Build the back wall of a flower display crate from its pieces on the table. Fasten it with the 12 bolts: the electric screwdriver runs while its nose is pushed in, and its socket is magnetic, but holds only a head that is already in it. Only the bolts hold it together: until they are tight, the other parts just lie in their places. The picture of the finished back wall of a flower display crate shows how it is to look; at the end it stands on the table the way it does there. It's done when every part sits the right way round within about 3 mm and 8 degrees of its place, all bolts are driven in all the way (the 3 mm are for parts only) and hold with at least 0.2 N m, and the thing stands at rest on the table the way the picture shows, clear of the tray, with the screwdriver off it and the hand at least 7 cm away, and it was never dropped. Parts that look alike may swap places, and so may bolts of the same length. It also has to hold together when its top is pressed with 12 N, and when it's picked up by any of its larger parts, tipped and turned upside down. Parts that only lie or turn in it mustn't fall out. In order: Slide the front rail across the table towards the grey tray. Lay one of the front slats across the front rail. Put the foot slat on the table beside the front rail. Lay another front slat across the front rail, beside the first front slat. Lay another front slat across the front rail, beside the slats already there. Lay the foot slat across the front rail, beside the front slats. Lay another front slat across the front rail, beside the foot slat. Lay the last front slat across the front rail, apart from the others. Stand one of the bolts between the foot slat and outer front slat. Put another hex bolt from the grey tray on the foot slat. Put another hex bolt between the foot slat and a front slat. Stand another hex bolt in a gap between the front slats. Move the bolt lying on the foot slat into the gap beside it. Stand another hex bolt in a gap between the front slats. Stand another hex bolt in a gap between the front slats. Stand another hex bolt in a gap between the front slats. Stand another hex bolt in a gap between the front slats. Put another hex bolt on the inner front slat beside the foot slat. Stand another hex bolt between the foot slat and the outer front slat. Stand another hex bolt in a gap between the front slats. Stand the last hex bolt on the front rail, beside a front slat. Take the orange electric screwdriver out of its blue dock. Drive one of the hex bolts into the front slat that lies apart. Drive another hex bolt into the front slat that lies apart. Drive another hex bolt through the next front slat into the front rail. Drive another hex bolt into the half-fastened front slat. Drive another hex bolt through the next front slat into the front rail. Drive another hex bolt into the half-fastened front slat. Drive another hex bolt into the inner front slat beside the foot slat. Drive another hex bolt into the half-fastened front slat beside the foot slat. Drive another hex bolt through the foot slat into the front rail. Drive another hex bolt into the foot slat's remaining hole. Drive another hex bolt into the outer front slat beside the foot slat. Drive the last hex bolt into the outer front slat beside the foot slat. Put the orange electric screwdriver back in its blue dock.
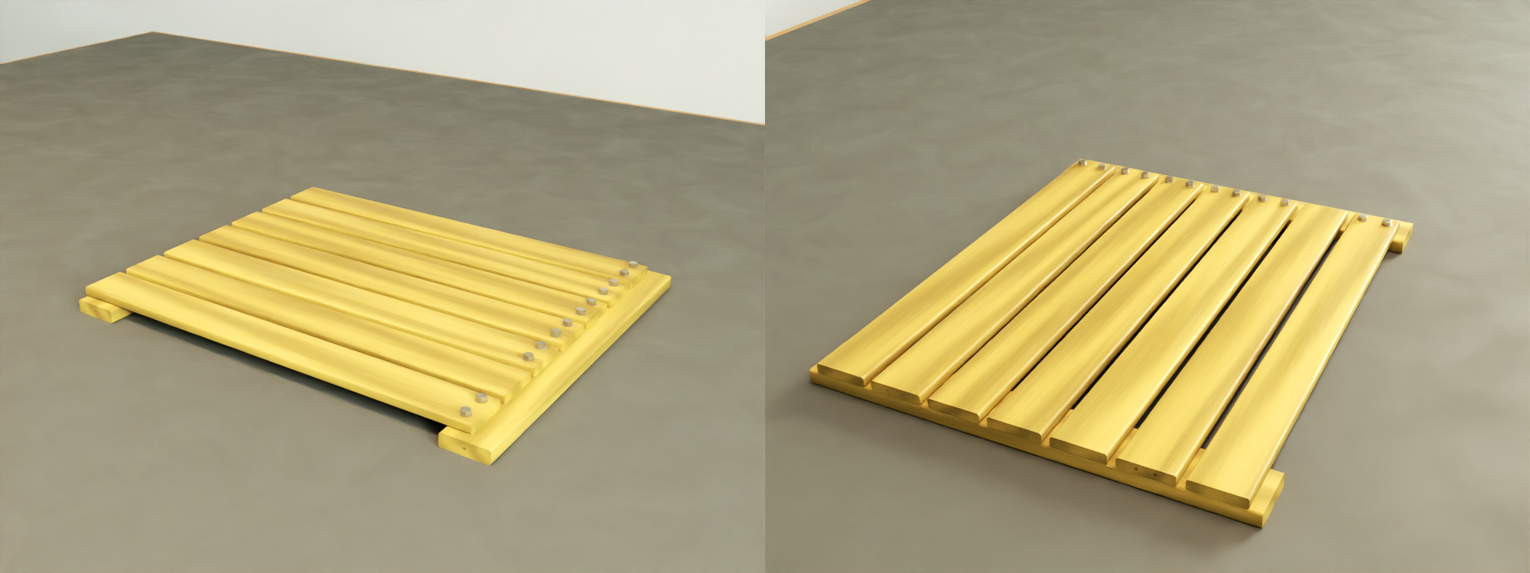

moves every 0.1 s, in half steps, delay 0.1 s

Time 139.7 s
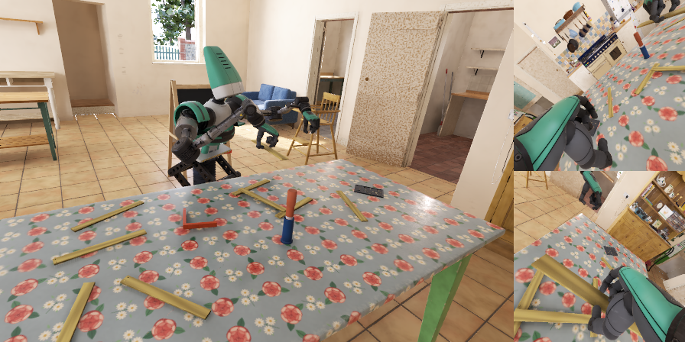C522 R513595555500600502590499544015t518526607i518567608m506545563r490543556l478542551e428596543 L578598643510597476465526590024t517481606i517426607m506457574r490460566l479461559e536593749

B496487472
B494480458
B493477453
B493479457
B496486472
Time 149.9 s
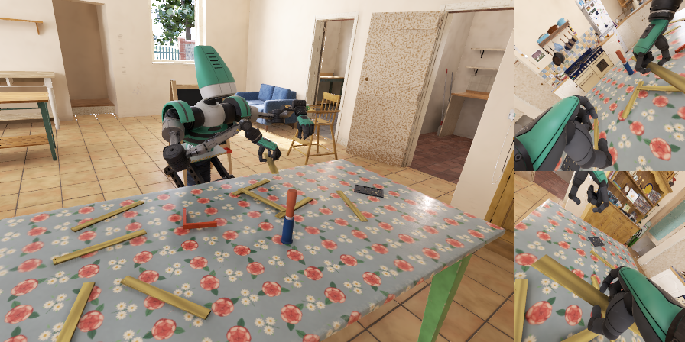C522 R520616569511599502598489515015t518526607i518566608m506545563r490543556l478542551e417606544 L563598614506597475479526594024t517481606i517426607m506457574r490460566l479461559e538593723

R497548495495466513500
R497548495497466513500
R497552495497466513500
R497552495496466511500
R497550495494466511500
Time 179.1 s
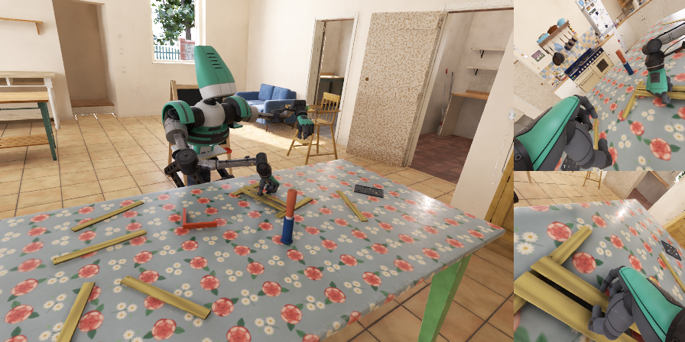C522 R516658564485598491565516574015t517526607i518567608m506545563r490543556l478542551e427613551 L563598614506597475479526594024t517481606i517426607m506457574r490460566l479461559e538593723

hold
hold
hold
hold
hold
hold
hold
hold
hold
hold
hold
hold
hold
hold
hold
hold
hold
Rt500504498
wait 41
Rt501504498
hold
Rt500502499i500497499
Rt499500500i500499500
Rt500499500i500501500
Rt500498500i500502500
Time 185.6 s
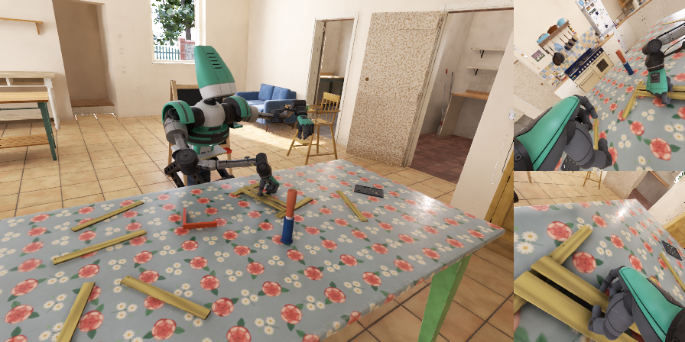C522 R516658564485599491565516574015t517526607i518567608m506545563r490543556l478542551e427613551 L563598614506597475479526594024t517481606i517426607m506457574r490460566l479461559e538593723

hold
hold
R500498500t499495500i499505500m500499505r500500503l501498502
R500496500i499506500m500499506r500499504l501497503
Rm500500506r500498507l500498505
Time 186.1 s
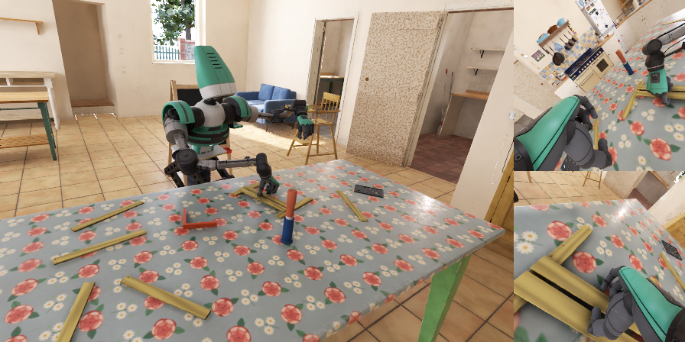C522 R516658564485598491565516574021t517521607i517571608m506544565r490542558l479541552e427613551 L563598614506597475479526594024t517481606i517426607m506457574r490460566l479461559e538593723

R498500498m500500506r500499504
R495502497m500500505r500500504l500500503
R495500495m500500504r500500502
R495500495m500500502r500500502l500500502
Rr500500502
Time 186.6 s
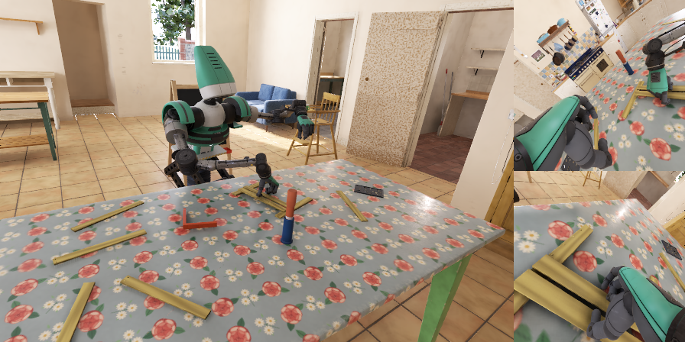C522 R516658564485599491565516574025t516519607i517575608m506544573r490541564l479539557e427613551 L563598614506597475479526594024t517481606i517426607m506457574r490460566l479461559e538593723

R498500498l500500502
R498500498r500499501
R497500496
hold
R498500498
R496500499
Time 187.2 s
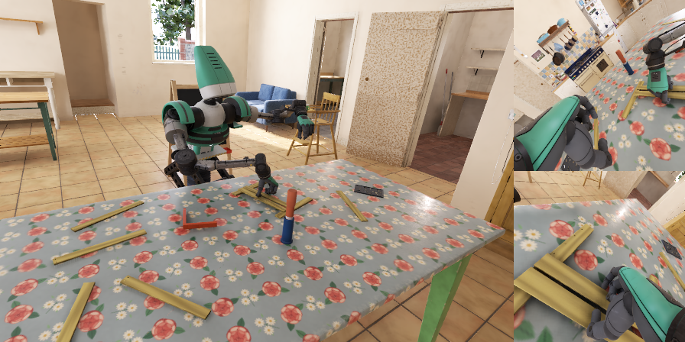C522 R515658563485598491565516574025t516519606i517575608m506544574r490540566l478539559e426613550 L563598614506597475479526594024t517481606i517426607m506457574r490460566l479461559e538593723

hold
R498500498
hold
R498500498
R498500498
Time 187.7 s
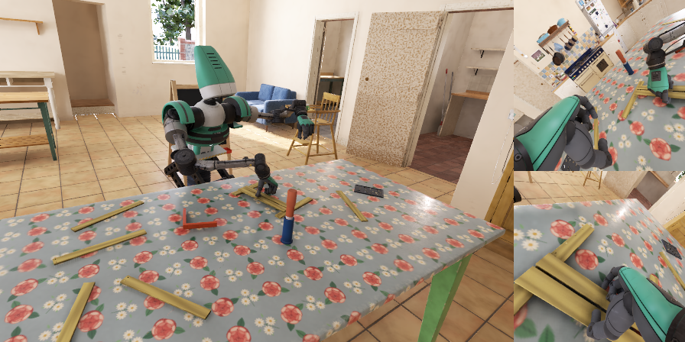C522 R515658563485598491565516574025t516519606i517575608m506544574r490540566l478539559e425614550 L563598614506597475479526594024t517481606i517426607m506457574r490460566l479461559e538593723

R498500498
R500498500
R505500505
R508498507i500499500
R505494505
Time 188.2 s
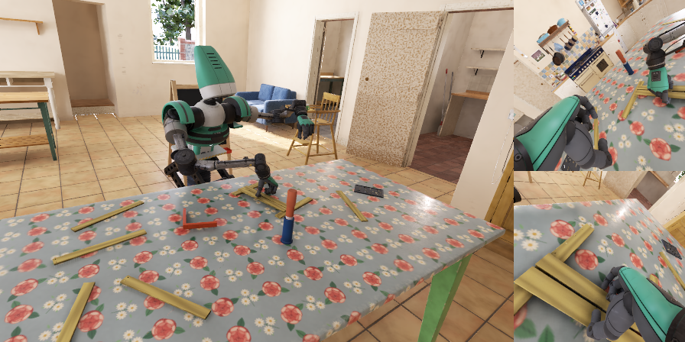C522 R515658563485598491565516574025t516519606i517575608m506544574r490540566l478539559e426614550 L563598614506597475479526594024t517481606i517426607m506457574r490460567l479461559e538593723

R500482502
R500466500
R500454498
R500446500
R500450500e506474491
